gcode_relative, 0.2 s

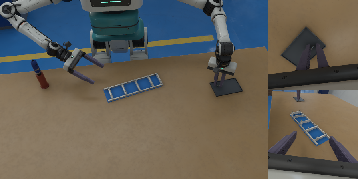R 391 -93 853, 33 84 -42, 93 -36 0, 109. L 436 549 787, -3 7 -100, -45 -89 -5, 18. Base. Camera 1350 150 1920, -62 -3 -78, 1 100 -5

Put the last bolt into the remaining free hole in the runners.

T2 G91 G1 X1.6 Y-2.6 Z1.2 A0.1 B1.5 C-13.1 S18.2
